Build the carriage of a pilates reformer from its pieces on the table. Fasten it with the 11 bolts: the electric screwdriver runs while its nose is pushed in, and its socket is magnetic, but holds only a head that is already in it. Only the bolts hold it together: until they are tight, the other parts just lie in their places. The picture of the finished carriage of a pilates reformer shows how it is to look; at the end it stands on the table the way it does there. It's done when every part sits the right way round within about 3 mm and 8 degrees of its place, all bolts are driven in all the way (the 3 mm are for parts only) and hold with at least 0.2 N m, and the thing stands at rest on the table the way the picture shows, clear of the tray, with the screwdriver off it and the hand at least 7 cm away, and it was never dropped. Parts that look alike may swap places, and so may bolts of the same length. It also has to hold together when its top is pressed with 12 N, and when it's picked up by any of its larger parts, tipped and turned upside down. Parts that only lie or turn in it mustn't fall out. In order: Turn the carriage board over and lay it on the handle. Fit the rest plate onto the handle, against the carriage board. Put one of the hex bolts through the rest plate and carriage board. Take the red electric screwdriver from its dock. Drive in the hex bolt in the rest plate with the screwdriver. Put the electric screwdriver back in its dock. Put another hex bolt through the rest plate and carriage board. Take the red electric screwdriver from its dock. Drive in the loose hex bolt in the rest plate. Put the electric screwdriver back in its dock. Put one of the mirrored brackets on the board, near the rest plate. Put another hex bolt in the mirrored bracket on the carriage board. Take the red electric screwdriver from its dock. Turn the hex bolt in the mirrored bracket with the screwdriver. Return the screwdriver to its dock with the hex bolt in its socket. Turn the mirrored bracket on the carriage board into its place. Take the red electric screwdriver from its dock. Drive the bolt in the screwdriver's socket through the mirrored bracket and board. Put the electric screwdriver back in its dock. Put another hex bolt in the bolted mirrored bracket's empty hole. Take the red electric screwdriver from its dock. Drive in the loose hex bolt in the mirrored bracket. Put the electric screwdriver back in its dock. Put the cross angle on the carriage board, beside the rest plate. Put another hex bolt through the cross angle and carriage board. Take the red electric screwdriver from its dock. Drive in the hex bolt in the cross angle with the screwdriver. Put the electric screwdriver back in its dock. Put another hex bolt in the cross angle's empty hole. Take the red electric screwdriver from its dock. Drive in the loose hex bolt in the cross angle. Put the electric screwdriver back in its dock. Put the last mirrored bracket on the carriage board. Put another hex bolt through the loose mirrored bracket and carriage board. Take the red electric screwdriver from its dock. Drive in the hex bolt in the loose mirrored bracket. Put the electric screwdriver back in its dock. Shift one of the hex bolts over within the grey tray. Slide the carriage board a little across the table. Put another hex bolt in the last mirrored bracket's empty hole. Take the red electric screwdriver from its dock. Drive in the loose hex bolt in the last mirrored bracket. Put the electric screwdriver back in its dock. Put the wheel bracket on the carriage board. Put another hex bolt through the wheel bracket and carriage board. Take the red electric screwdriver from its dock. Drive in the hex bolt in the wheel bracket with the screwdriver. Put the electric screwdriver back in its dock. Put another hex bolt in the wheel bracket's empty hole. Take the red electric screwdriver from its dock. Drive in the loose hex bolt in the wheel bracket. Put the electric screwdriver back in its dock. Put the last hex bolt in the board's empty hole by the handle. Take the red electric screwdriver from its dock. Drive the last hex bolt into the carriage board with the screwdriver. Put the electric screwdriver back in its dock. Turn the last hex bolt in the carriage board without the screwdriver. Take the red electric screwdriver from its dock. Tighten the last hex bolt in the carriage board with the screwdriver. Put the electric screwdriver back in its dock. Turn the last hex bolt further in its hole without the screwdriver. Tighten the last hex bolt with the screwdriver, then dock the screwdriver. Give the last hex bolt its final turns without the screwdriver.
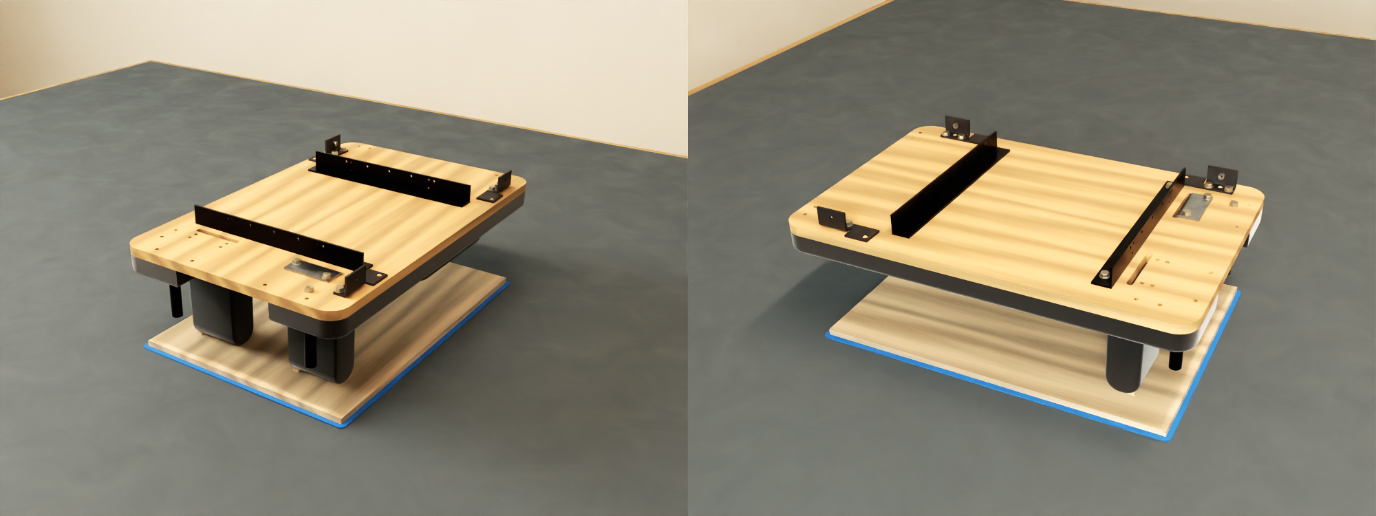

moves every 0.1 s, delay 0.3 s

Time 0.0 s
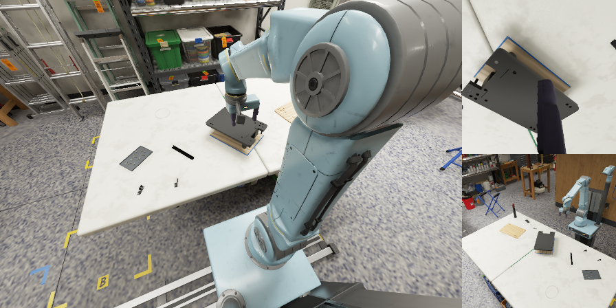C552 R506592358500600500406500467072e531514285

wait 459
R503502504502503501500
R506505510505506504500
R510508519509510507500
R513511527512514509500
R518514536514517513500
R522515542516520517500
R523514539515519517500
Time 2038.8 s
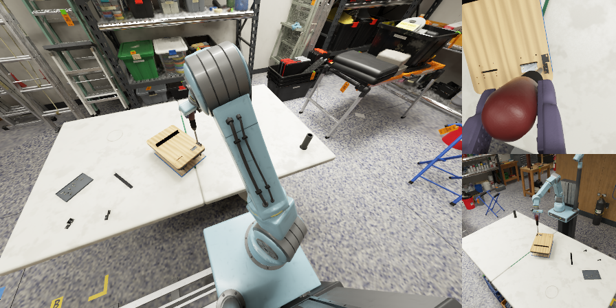C552 R457612402463588530564500577034e496532316

R500505505
R500505503500500501500
R500505501
R501504499
R501502499
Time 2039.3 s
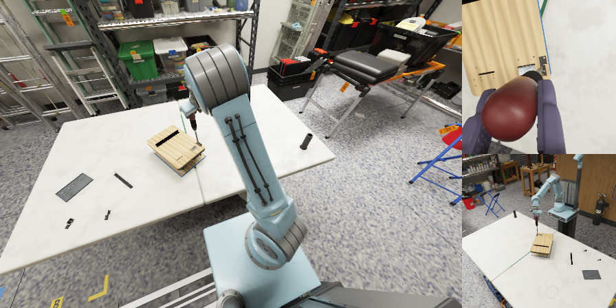C552 R457614404463588530564500577034e496533318

R501501500
R501500500
hold
hold
hold
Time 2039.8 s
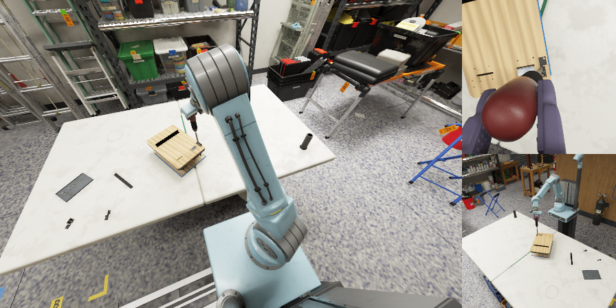C552 R457616404463588530564500577034e496533319

hold
hold
hold
hold
hold
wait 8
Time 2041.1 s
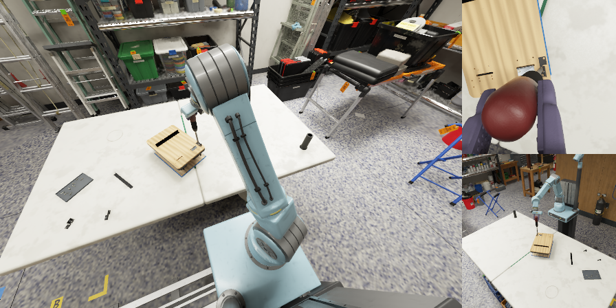C552 R458616404463588531564500577034e496533319

hold
hold
hold
hold
hold
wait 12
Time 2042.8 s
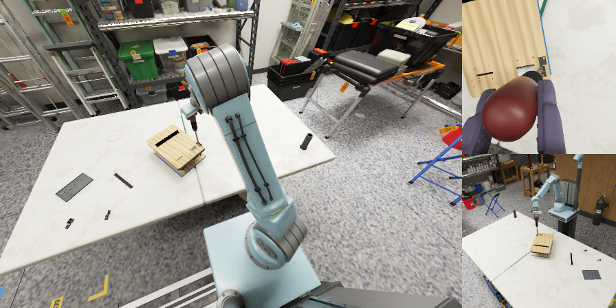C552 R458616404463588531564500577034e496533319

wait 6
R499499500
R499499501
hold
hold
hold
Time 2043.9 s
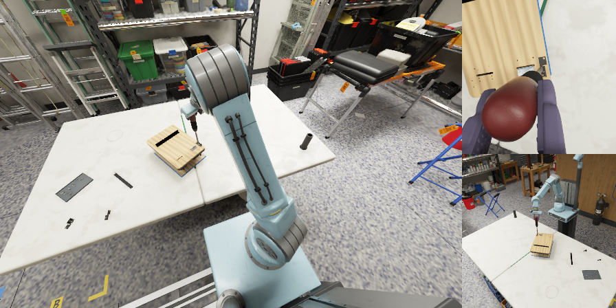C552 R457616404463588531564500577034e496533319

hold
hold
hold
hold
hold
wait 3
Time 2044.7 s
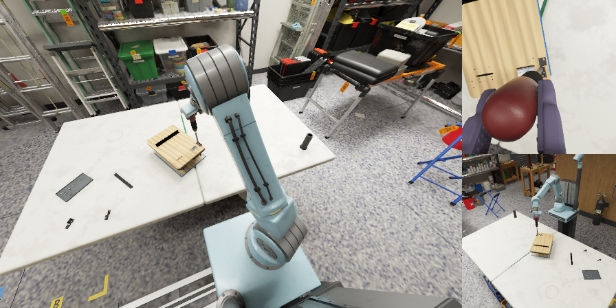C552 R457616404463588531564500577034e495533319

hold
hold
hold
hold
hold
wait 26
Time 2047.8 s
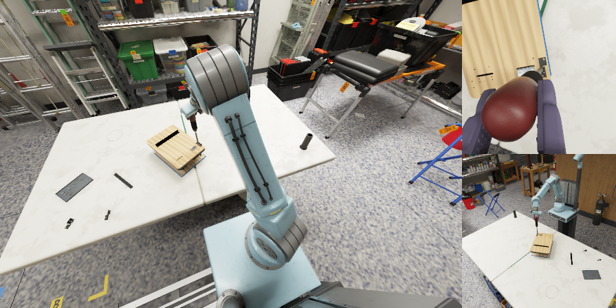C552 R457616404463588531564500577034e495533319

hold
hold
hold
hold
hold
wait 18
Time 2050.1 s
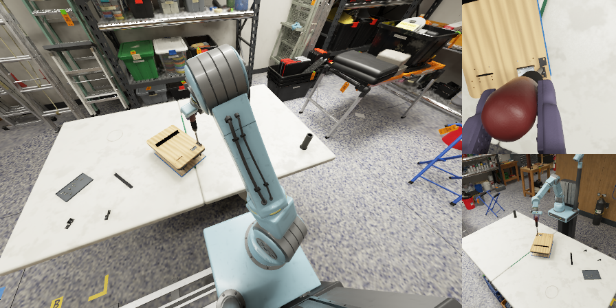C552 R457616404463588531564500577034e495533319

hold
hold
hold
hold
hold
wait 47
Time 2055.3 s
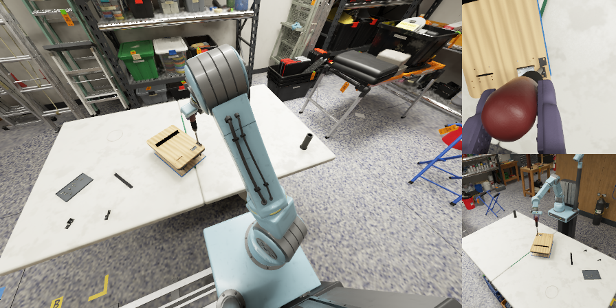C552 R457616404463588531564500577034e495533319

hold
hold
hold
hold
hold
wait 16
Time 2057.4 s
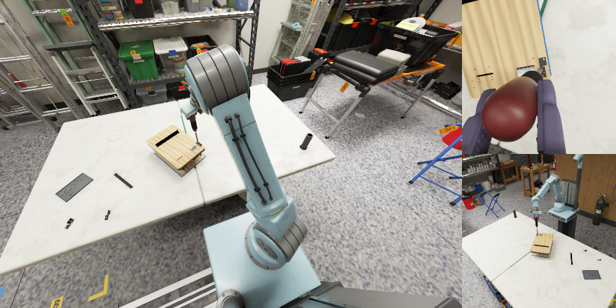C552 R457616404463588531564500577034e495533319

hold
hold
hold
hold
hold
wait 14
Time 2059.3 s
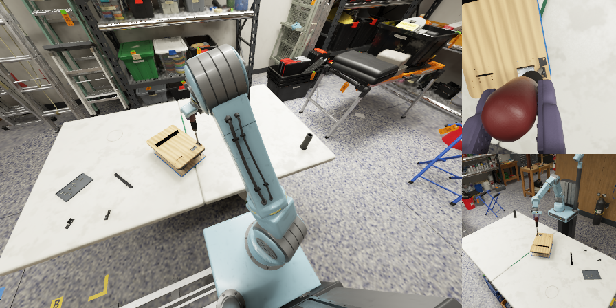C552 R457616404463588531564500577034e495533319

hold
hold
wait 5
R501499499
R502499499500500501500
R502499500
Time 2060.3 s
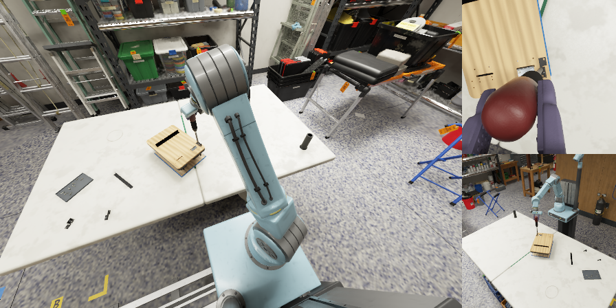C552 R457616404463588531564500577034e495533319

hold
hold
hold
hold
hold
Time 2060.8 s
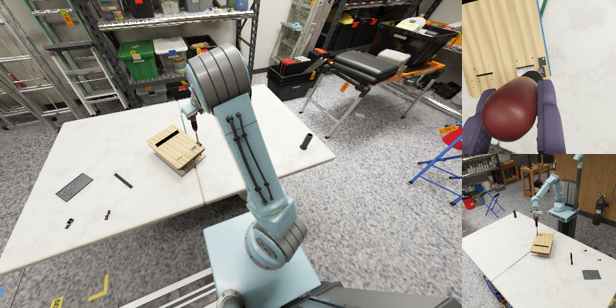C552 R458616404462587531564501577034e496533319

hold
hold
hold
hold
hold
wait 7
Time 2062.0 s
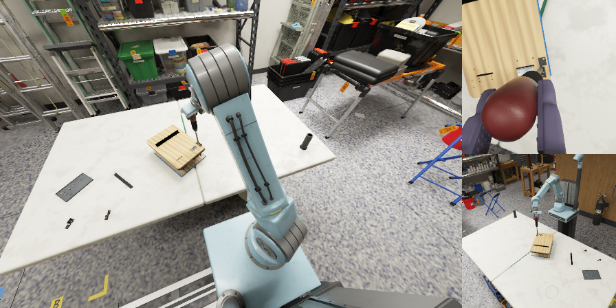C552 R458616404462587531564501577034e496533319

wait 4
R499499500500500499500
hold
R499499500
hold
hold
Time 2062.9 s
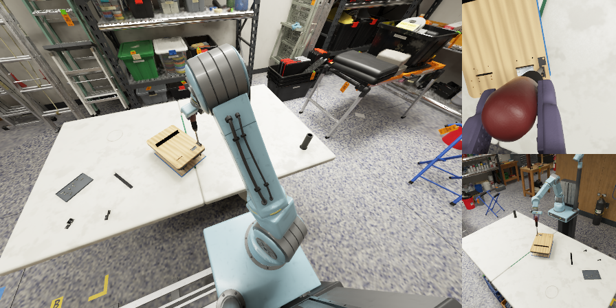C552 R457616404463588531564500577034e496533319

hold
hold
hold
hold
hold
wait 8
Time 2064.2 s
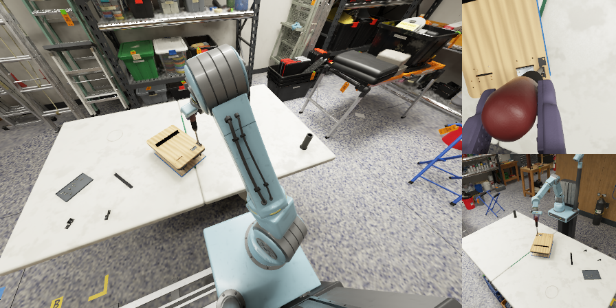C552 R457616404463588531564500577034e495533319

hold
hold
hold
hold
R499499500
R499499501499500500500
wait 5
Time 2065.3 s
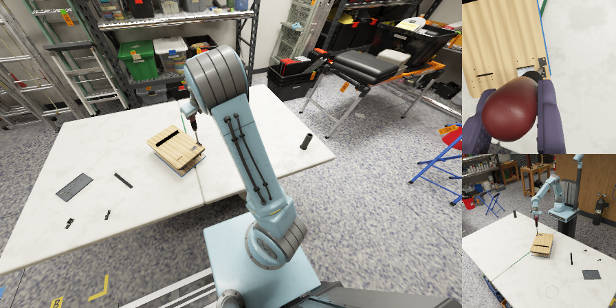C552 R457616405463588530564501577034e495534319

hold
hold
hold
hold
hold
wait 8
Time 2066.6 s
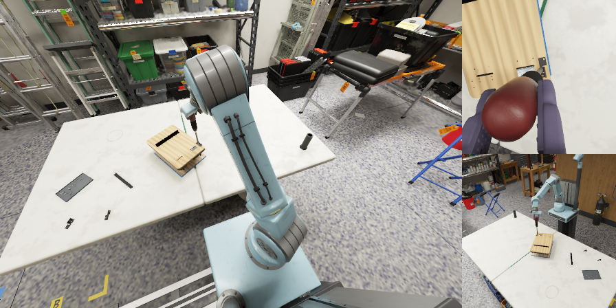C552 R457616405463588530564501577034e495534320

hold
hold
R500499498
R500500498501500500500
hold
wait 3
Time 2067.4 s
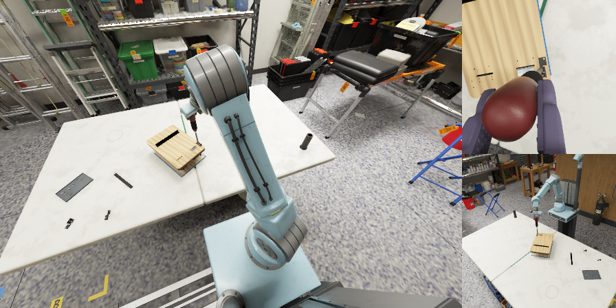C552 R457616404463588531564500577034e495534319

hold
hold
hold
hold
hold
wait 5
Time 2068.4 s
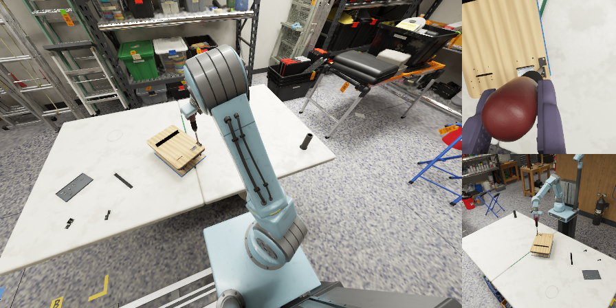C552 R457616404463588531564500577034e495534319

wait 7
R500501499
R500503499e503503501
R500504500
R501503500
hold
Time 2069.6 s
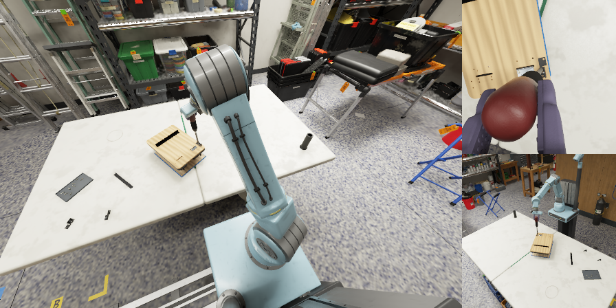C552 R457616404463588531564500577034e495534319

hold
R500499500
hold
hold
hold
hold
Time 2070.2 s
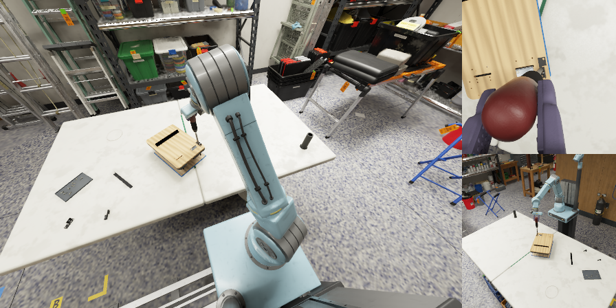C552 R457617404463588531564500577034e496534320

hold
hold
hold
hold
hold
hold
hold
hold
hold
hold
hold
hold
hold
hold
hold
R500500500
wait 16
R500500499
hold
hold
hold
hold
hold
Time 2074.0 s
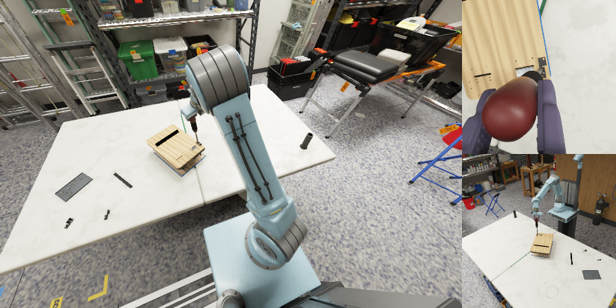C552 R457617404463588531564500577034e496534320

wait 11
R500500500
hold
hold
hold
hold
hold
hold
hold
hold
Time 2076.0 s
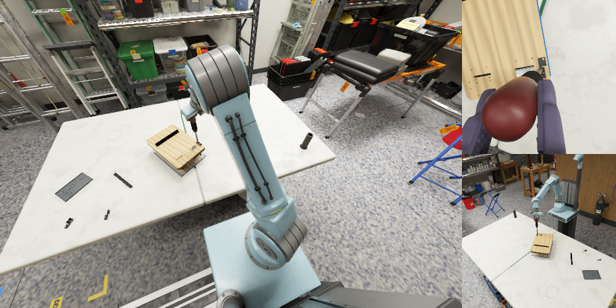C552 R457618404463588531564500577034e496534320

hold
hold
hold
hold
hold
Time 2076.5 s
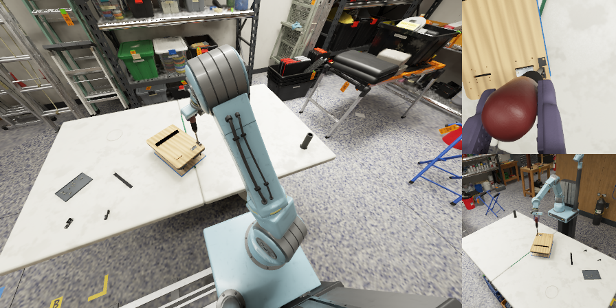C552 R457618404463588531564500577034e496534320

hold
hold
hold
R500500500
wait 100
R500501500
R500502500
R500503500
R500504500
R500504500
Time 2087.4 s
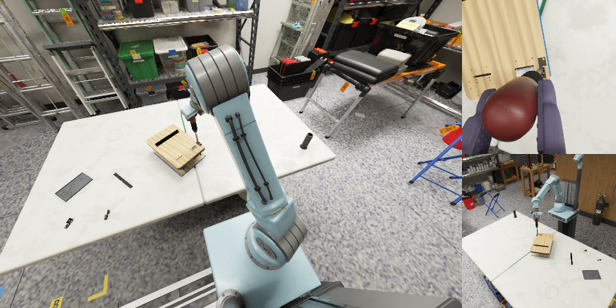C552 R457618404463588531564500577034e496534320

R500504500
R500505500
R500506500
R500507500
hold
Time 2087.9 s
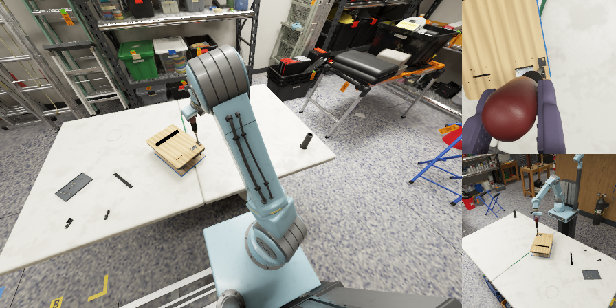C552 R457618404463588531564500577034e496534320

hold
hold
hold
R499506500
hold
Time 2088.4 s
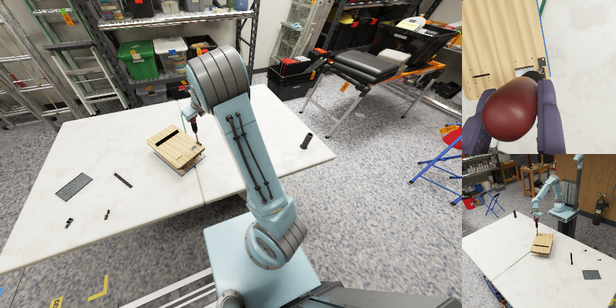C552 R457619404463588531564500577034e496534321

hold
hold
R500506500
hold
R499506501
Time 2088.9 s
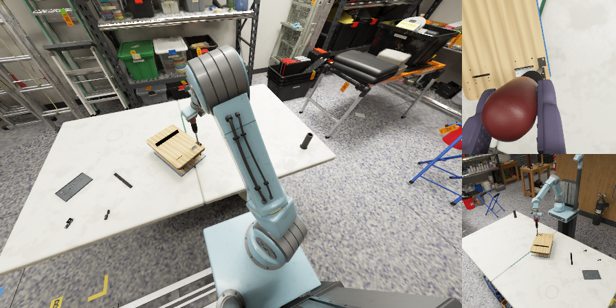C552 R457619404463588531564500577034e495534321

hold
hold
R500506500
hold
hold
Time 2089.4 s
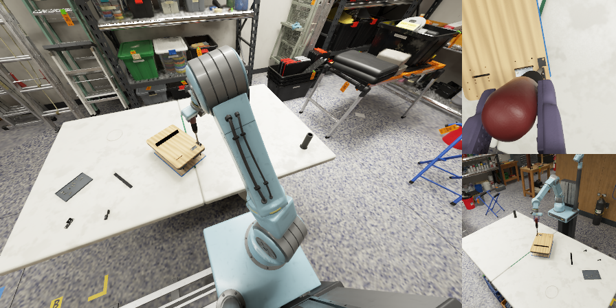C552 R457619404463588531564500577034e495534321

hold
hold
hold
hold
R500506500
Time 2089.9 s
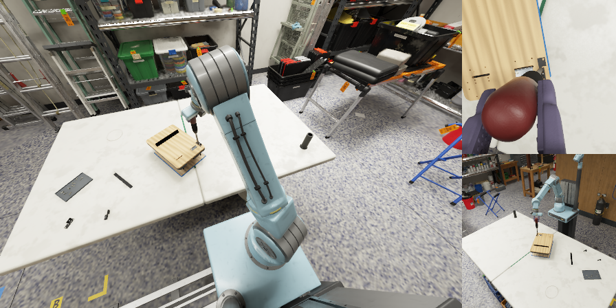C552 R457619404463588531564500577034e496534321

hold
R499506500
hold
R499506500
hold
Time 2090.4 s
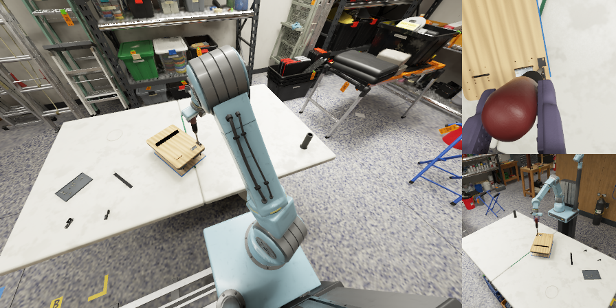C552 R457619404463588531564500577034e496534321

R499507500
hold
hold
hold
hold
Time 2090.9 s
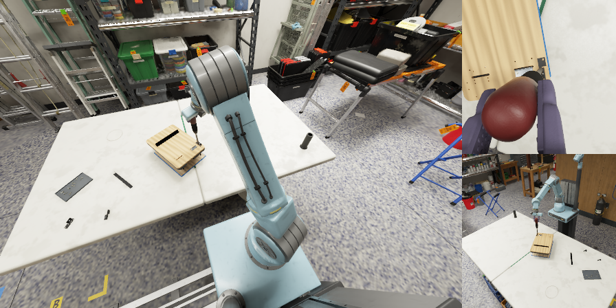C552 R457620404463588531564500577034e495534321

hold
hold
hold
hold
hold
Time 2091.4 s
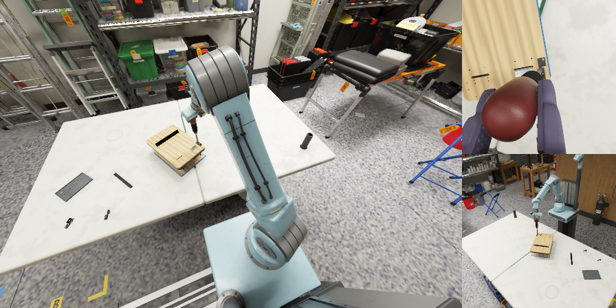C552 R457620404463588531564500577034e495534321

hold
hold
hold
hold
hold
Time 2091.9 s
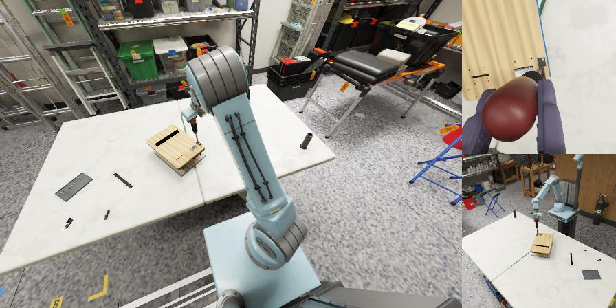C552 R457620404463588531564500577034e495534321

hold
hold
hold
hold
hold
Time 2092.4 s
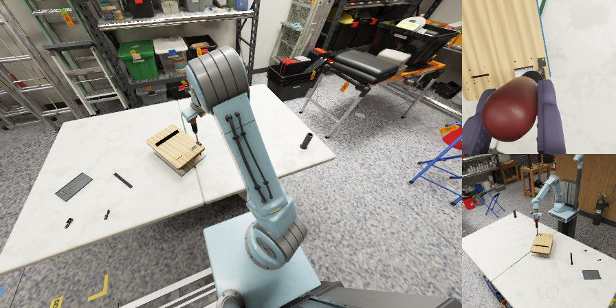C552 R457620404463588531564500577034e495534321

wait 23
R499504500
R499502501
R499500500
R499499500
R499498500
R499499500
R499498500
R500497500
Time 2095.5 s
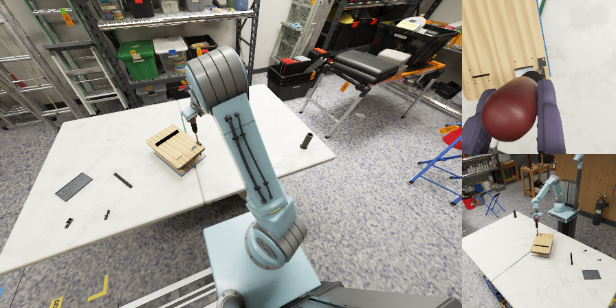C552 R457619404464588531564500577034e495534321

R500496500
R501495500
hold
R501499500500500501500
R500500500
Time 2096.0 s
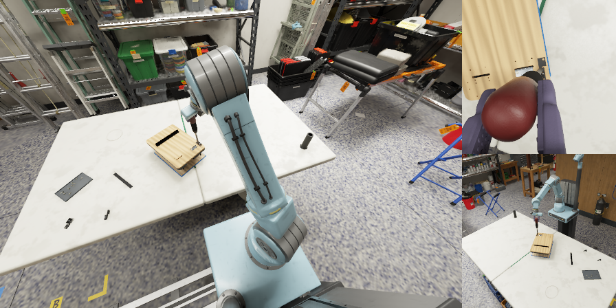C552 R457619404464588531564500577034e495534320

hold
hold
hold
hold
hold
hold
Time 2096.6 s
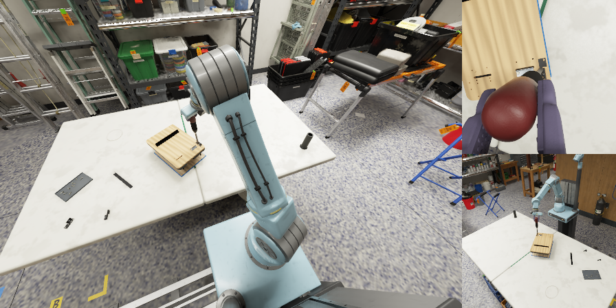C552 R457618404463588531564500577034e496534320

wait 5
R500498500
R501495499
R501491499
R500490499
R498492500
R499495500
hold
hold
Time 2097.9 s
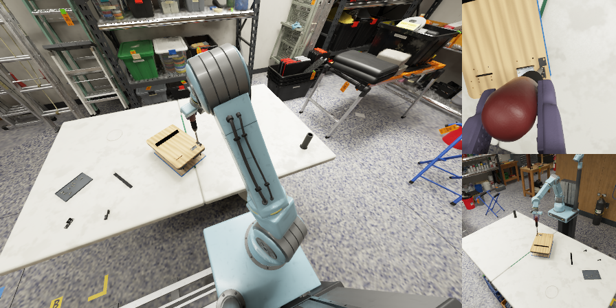C552 R457615404463588531564500577034e496533319

hold
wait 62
R500493500
R502486500
R511482500501496497500
R522482500502490494500
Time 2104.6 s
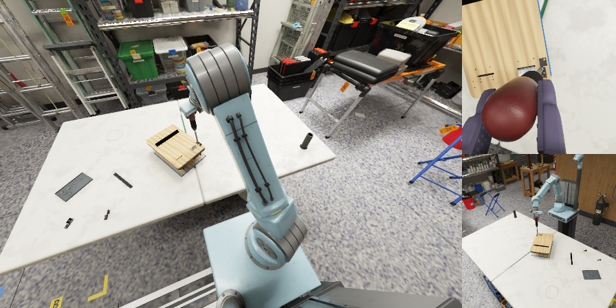C552 R457614404463588531564500577034e496533319

R536489501502483490500
R547496502503477487500
R553500504503473486500
R554499503502472486500
R554498502501472487500
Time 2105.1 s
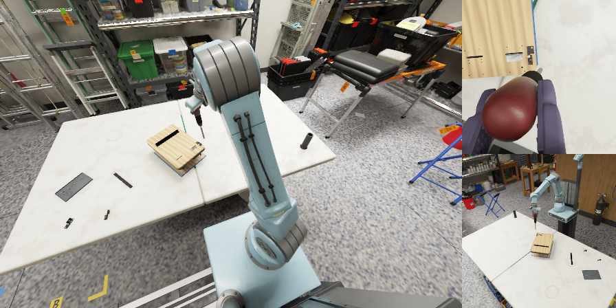C552 R466607404467590528552493585034e501530317

R554499501500471488500
R555499502499471488500
R556499502499470488500
R555499503498470489500
R556499504497470489500
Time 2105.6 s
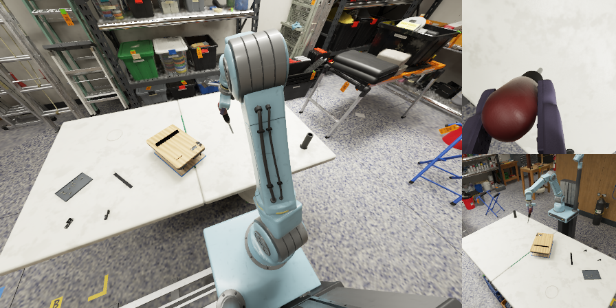C552 R495606405479596517498482598034e513528321

R554500504497470490500
R553500504496470491500
R554499504495470492500
R555500504494470492500
R556500503493470493500
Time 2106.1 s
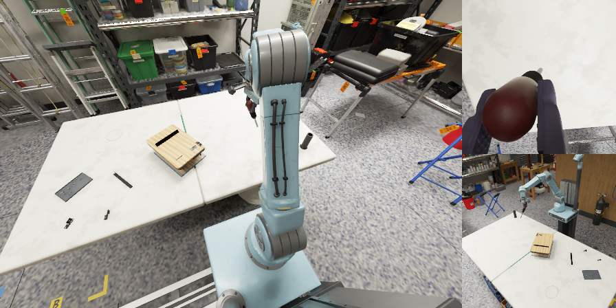C552 R525606406493600505442492581034e524529327

R555500503493470494500
R554500502492470495500
R555501502491470495500
R554501502491471496500
R555500501490470496500
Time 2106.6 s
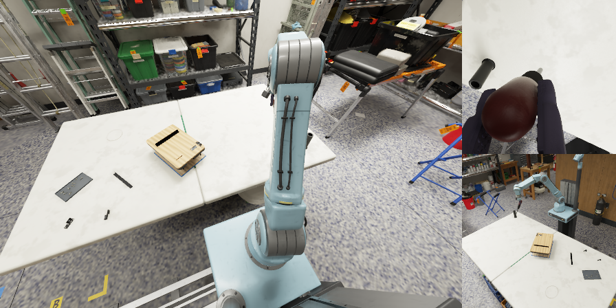C552 R556606408507600493407509537034e536534335

R556499501489470497500
R553499503488471498500
R554498503487471498500
R554495502487472499500
R551496502487474500500
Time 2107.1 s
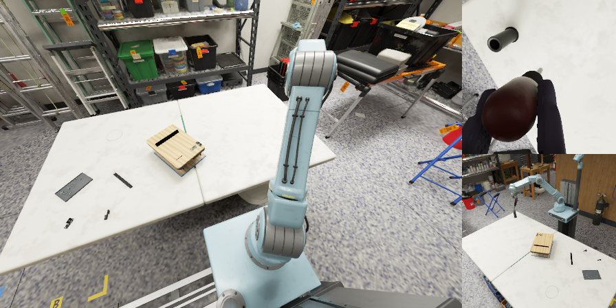C552 R586607409521596482404517479034e549542343

R544499503488477500500
R532502502490482500500
R522503501493488500500
R513505500496493500500
R506507500
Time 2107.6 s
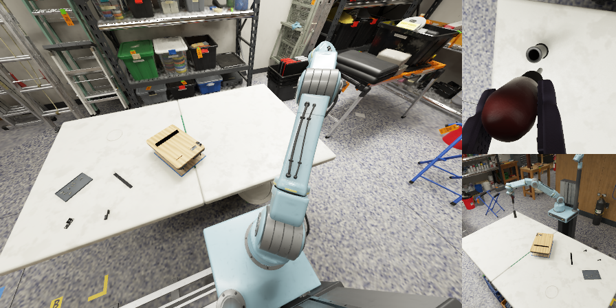C552 R614606410533590472427506432034e562555351

R501506500
R500504500
R500502500
hold
hold
